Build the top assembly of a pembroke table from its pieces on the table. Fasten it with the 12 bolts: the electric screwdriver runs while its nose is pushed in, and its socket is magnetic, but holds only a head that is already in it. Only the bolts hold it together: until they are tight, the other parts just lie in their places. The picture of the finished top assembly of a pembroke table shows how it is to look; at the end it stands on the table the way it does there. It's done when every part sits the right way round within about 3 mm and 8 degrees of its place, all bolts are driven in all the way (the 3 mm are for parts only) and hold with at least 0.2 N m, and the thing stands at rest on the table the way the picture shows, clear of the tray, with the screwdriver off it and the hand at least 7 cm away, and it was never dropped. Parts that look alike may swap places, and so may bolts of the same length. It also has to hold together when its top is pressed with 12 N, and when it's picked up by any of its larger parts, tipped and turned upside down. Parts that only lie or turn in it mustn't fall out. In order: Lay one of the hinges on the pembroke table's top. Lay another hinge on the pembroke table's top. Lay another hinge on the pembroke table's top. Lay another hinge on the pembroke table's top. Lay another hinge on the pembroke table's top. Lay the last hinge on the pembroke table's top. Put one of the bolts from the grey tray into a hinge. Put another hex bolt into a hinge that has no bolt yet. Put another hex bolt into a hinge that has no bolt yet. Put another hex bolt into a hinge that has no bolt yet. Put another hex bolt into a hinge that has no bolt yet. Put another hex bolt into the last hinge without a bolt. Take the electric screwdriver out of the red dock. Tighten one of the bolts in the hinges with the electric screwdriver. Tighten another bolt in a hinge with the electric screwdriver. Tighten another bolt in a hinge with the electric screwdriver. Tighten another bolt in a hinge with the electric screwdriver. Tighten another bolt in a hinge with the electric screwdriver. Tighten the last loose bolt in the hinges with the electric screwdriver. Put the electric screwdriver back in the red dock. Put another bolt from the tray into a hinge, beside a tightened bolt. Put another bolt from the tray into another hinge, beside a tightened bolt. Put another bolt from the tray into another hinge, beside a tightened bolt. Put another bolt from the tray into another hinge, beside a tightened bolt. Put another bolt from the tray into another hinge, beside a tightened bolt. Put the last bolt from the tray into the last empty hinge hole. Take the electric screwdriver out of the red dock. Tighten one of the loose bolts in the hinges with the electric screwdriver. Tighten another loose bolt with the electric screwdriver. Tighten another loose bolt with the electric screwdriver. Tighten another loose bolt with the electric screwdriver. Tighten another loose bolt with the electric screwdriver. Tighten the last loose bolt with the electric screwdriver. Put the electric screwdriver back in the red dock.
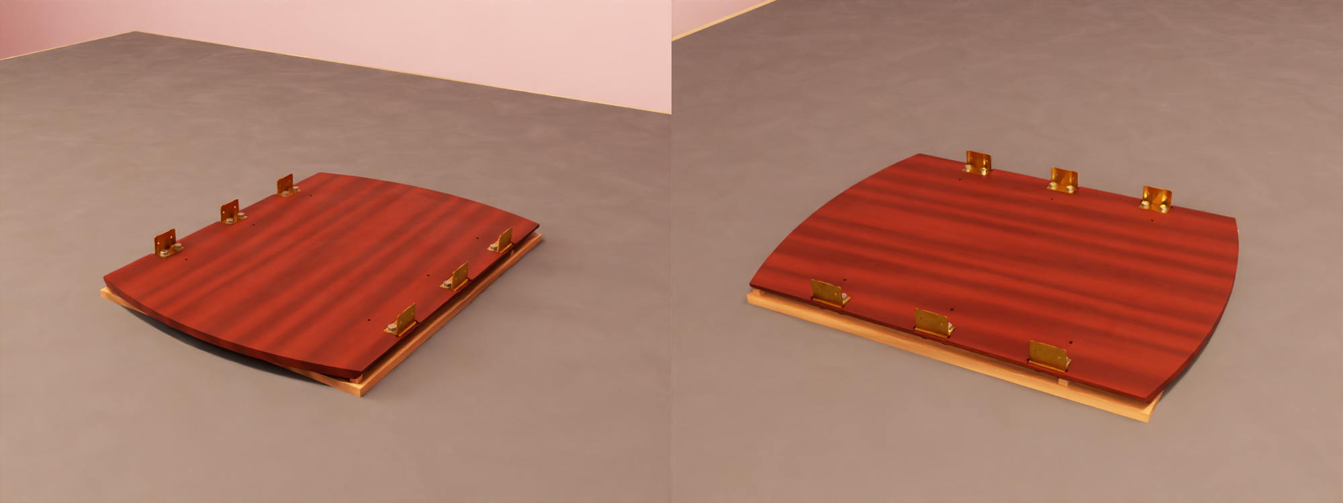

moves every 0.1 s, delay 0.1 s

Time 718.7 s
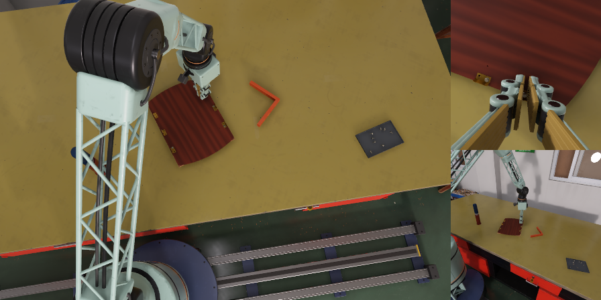C572 R477797400500600500434500575006e457619332

hold
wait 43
R500500500500499500500
R500500500500498500500
R500501500
